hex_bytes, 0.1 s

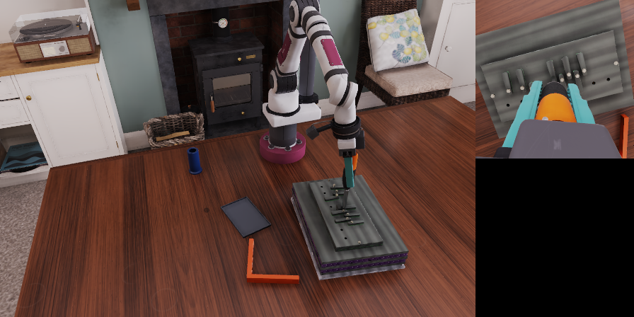R 260 647 781, 17 98 -4, -22 0 -98, 30. Camera 1604, -3 59 81, 100 5 0

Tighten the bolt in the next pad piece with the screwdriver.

800800800800800800FFF
